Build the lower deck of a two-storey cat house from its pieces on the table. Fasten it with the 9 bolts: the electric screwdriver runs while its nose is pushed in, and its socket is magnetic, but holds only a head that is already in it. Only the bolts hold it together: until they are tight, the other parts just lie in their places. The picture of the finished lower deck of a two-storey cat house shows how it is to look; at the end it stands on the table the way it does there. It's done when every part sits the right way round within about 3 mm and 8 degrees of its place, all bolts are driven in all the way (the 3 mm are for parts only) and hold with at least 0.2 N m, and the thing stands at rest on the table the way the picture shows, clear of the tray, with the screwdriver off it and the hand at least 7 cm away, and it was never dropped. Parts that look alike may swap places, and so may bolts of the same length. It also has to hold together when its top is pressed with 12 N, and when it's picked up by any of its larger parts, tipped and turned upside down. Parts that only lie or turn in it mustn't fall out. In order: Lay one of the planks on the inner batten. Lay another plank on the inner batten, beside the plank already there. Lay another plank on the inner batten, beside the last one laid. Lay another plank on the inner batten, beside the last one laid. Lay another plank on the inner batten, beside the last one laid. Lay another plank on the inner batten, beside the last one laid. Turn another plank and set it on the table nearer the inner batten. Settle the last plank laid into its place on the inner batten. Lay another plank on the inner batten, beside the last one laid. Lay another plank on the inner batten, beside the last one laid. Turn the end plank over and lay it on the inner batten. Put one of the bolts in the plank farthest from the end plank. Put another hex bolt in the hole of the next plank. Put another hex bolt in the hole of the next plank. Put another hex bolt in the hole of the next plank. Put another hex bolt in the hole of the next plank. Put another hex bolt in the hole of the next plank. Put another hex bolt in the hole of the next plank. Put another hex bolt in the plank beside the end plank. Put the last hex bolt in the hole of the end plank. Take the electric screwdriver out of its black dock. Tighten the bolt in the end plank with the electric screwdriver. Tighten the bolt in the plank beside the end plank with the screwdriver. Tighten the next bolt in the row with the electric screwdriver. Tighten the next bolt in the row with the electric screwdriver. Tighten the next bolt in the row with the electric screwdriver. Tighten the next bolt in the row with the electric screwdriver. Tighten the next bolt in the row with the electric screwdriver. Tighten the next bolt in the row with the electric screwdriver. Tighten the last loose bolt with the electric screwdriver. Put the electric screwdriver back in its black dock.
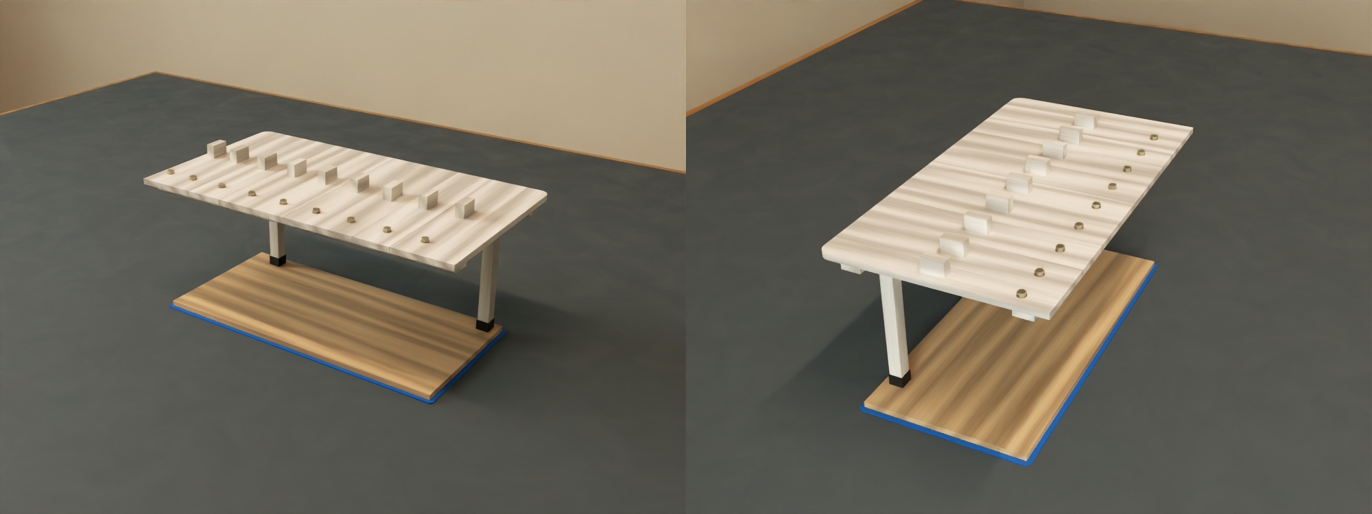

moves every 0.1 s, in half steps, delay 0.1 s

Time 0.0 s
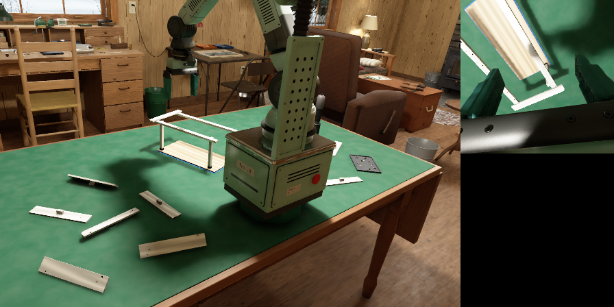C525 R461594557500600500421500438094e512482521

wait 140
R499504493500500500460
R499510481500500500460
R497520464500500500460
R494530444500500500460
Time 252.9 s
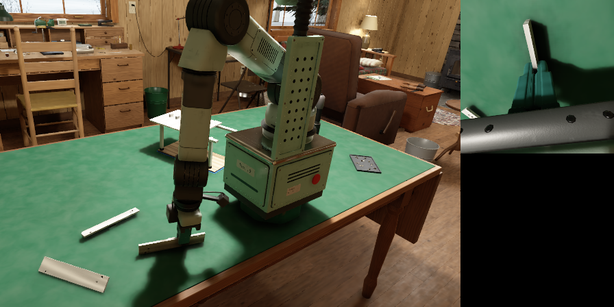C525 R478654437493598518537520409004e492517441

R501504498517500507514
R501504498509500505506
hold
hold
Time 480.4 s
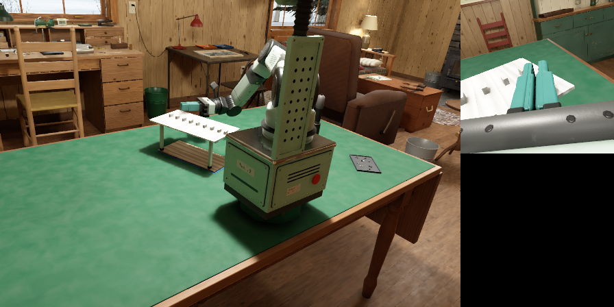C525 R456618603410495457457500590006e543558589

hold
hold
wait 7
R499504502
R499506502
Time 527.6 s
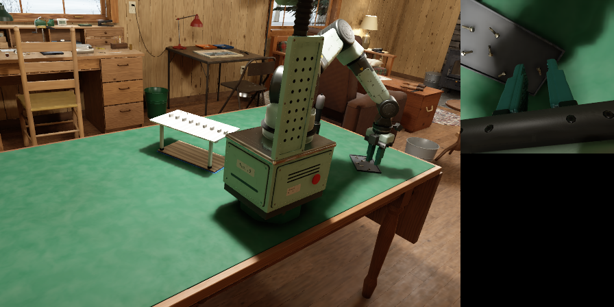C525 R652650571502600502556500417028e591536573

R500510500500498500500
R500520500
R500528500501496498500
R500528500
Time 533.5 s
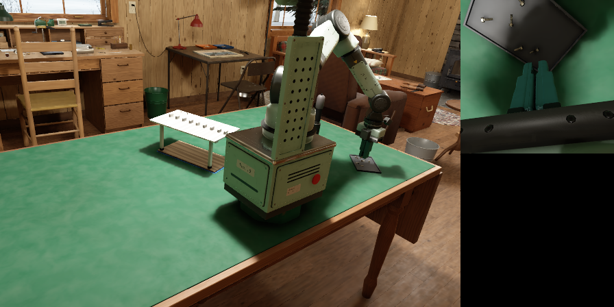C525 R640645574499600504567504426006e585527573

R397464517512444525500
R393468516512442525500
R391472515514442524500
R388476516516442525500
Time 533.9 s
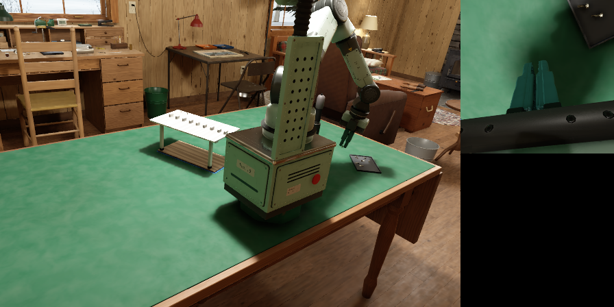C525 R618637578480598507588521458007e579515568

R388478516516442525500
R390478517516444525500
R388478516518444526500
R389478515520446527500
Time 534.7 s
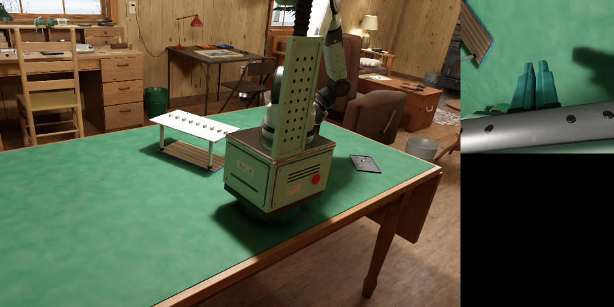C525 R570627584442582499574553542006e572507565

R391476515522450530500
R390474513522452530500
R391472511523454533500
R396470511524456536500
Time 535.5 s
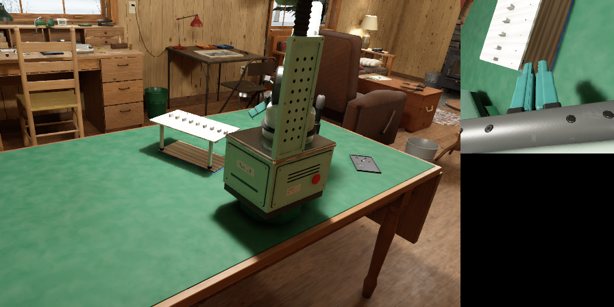C525 R526616589420554474504548588006e565512571

R394472515522464539500
R398476515521466541500
R397482514518470542500
R397488514518472542500
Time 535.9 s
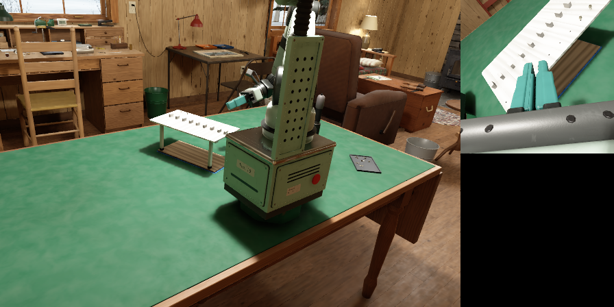C525 R501610592417533456464526589006e559520577

R397500512515478535500
R405516507511486526500
R420528504506492517500
R440536501504496509500
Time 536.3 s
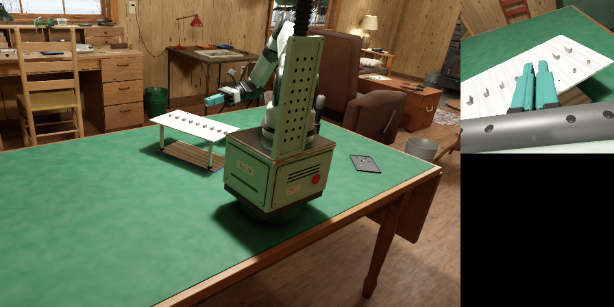C525 R479610594419517444444505583006e551535584

R463536500
R482530499500500500500
R494520499
R496512498
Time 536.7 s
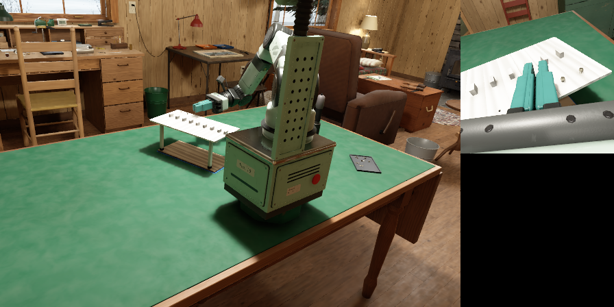C525 R470617594419514443442501582006e545544587

R498506499
hold
hold
hold
hold
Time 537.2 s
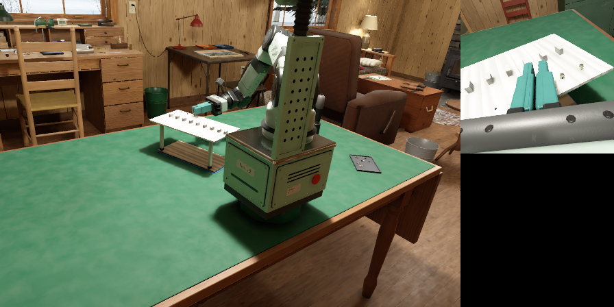C525 R469618594419514443442501582006e545545587

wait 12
R500502500
R499504502
R499506502
hold
R500502500
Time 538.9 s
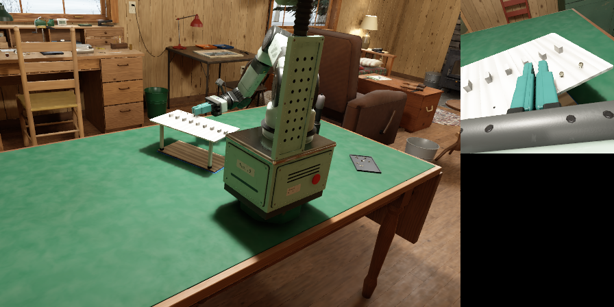C525 R469619594419514443442501582006e545546587

hold
R500502500
R498502499
R498502499
R500502500
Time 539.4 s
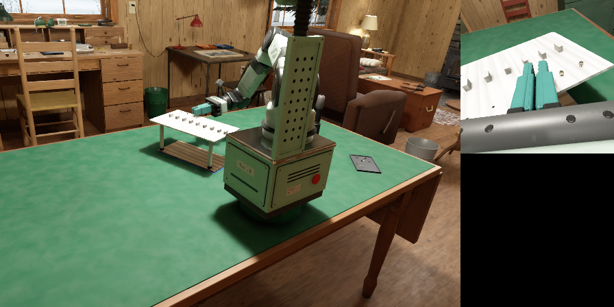C525 R469620594419514443442501582006e545546587

R502502501
R502502501
R500504500
R500504500
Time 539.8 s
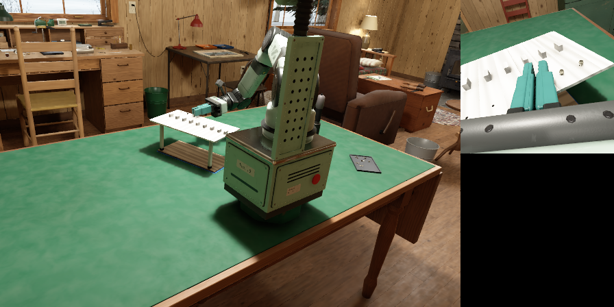C525 R469620594419514443442501582006e545546587

R500504500
R500506500
hold
R500504500
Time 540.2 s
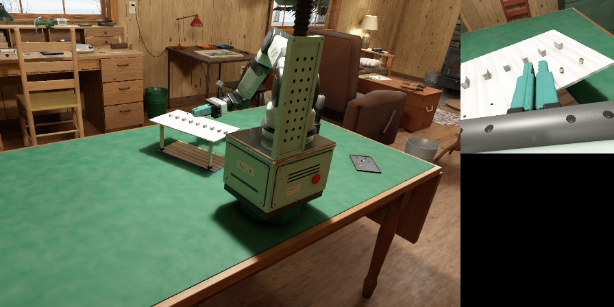C525 R469621594419514443442501582006e544547588

hold
hold
hold
hold
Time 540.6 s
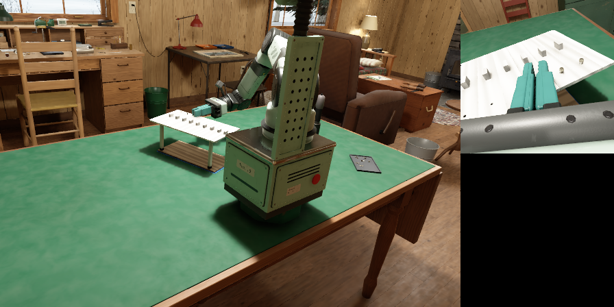C525 R469621594419514443442501582006e545548588

hold
hold
hold
hold
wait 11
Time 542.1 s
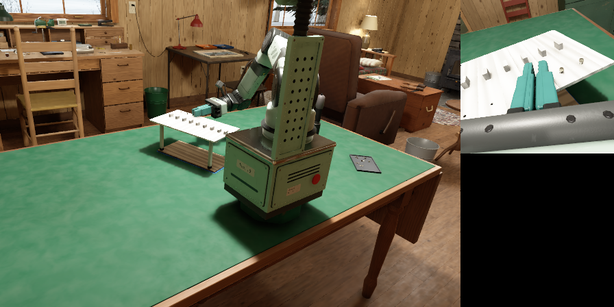C525 R469621594419514443442501582006e545548588

hold
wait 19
R500504500501500498514
R500504500501500498507
hold
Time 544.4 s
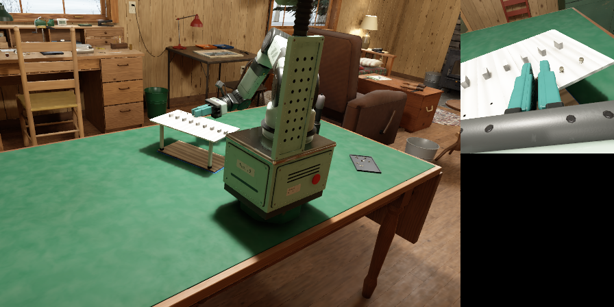C525 R469621594419514443442501582017e544548588

hold
R500498500500500500515
R505490503
R512478507
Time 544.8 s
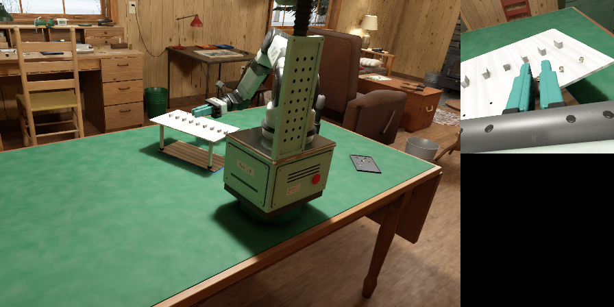C525 R469621594419515443442501582014e544547588

R533468507
R556464506
R581470501
R601482494503498499500
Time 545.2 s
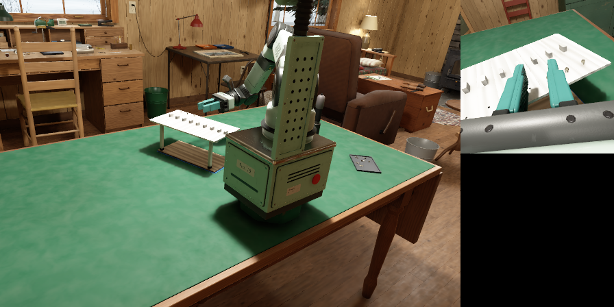C525 R476615596419515443442501582028e549542587

R610494487513494498500
R613506482521488495500
R607516479529482493500
R608522477538478493500
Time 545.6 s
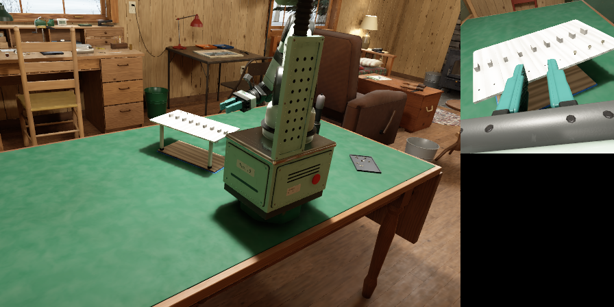C525 R499614593422521441439495579028e560534583

R608522477541474493500
R612522479542470491500
R611520481541468493500
R614520480541468493500
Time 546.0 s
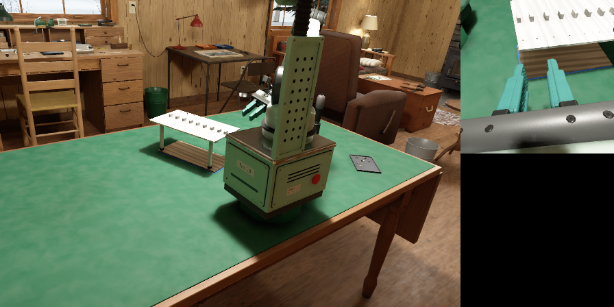C525 R526618588436545437424476560028e567526579

R615524478540468494500
R615526478539466496500
R615522481539464496500
R614516483537462495500
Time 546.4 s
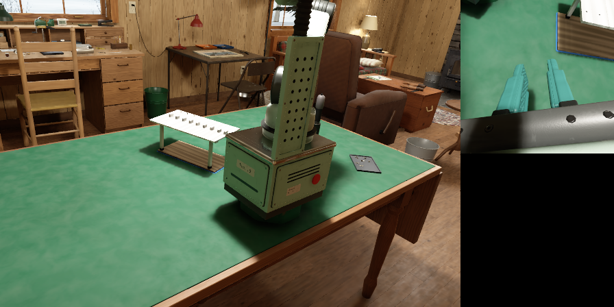C525 R550623584453565440412465532028e573519573

R615514486537462495500
R612514486537462495500
R612514486537460495500
R615514486534460496500
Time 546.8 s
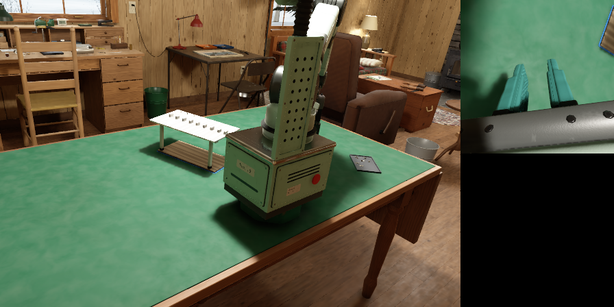C525 R575627581470581450407463496028e580512566

R615512486534458496500
R614512487533458493500
R611514488533458493500e546486454
R612514491532456495500
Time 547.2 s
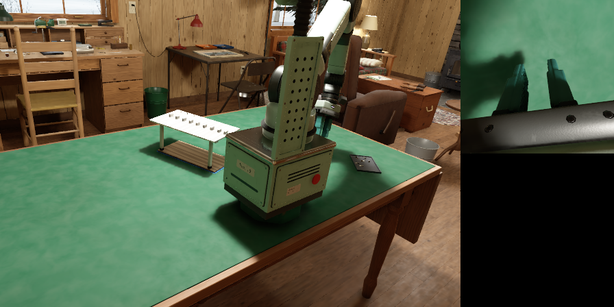C525 R597629578484592463412470463028e588508558

R614518492531456494500
R610522494529456493500
R611528493529458493500
R603532495527462492500
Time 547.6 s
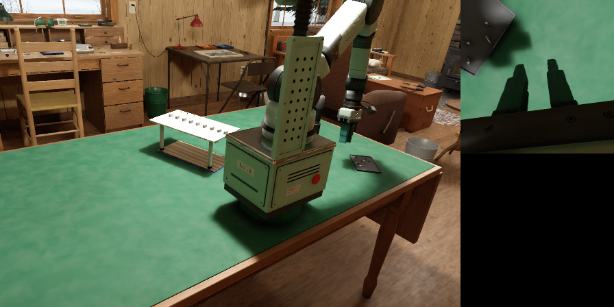C525 R624634576498599484432487428028e600508548

R596540491522472494500
R588546489514482496500
R562548491
R536548492
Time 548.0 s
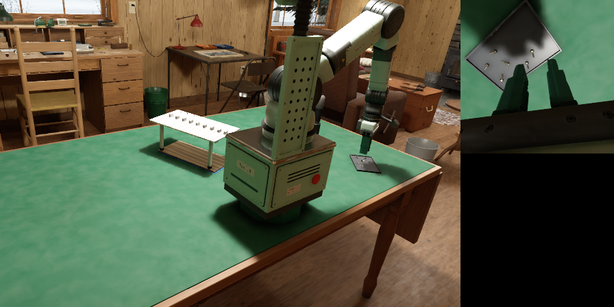C525 R644643574503600498446500416028e613515539

R517538498
R505526498
R500512500
R500504500
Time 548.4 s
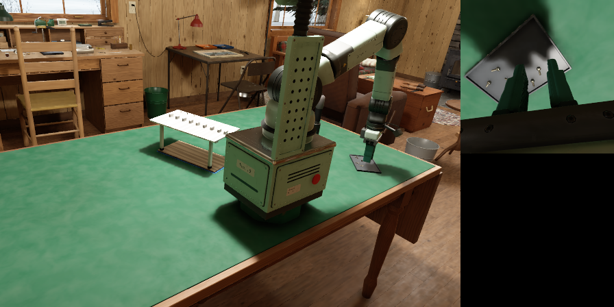C525 R647650574503600498446500416028e618523540

hold
hold
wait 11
R500506500500500500485
R499516502
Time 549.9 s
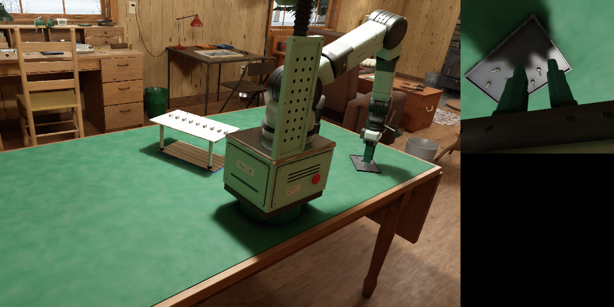C525 R647650574503600498446500416028e618523540

R497526501
R500530500
R500526500
R500520500
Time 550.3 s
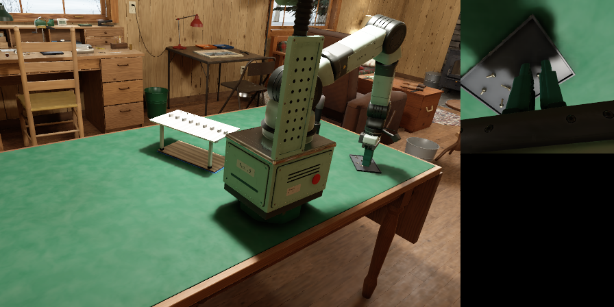C525 R647655574503600498446500416013e619527541

R500512500
hold
hold
R500500500500498500487
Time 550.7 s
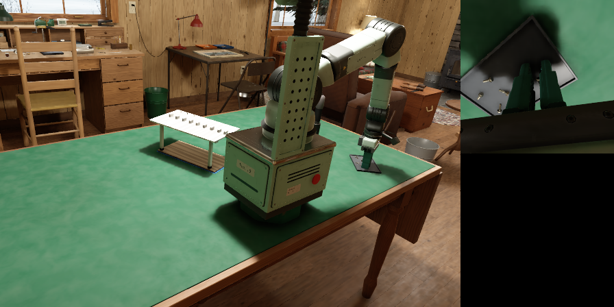C525 R647658574503600498446500416013e620529542

hold
R500500500500500500500
hold
hold
hold
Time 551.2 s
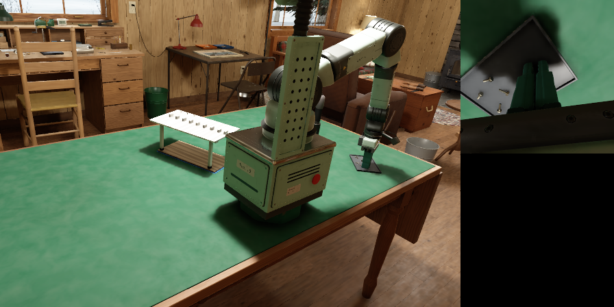C525 R647658574503600498447500415006e620529542

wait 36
R498492499
R497478501
R482462504
R461450504499502502500
R439450503496506500500
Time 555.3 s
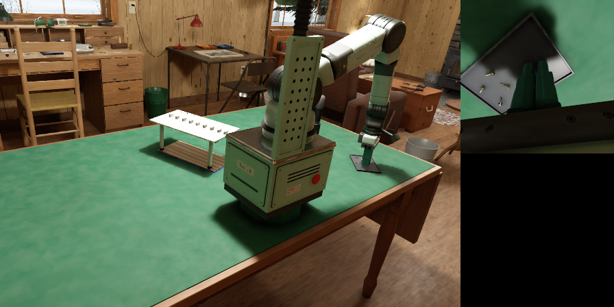C525 R646653574503600498447500415006e618525542

R420454504489512499500
R407458504482520499500
R402460503476526498500
R399462506472530496500
